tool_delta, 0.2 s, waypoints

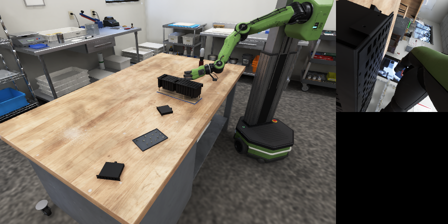R 104 458 1144, -78 30 55, -58 -1 -82, 68, tips 15 -10 124, 15 103 125, 6 43 74, -10 40 66. Base. Camera 606, 0 54 84, 100 0 0

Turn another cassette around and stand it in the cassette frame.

R495510481505498503499t500500501i500500500m500500500r500501500
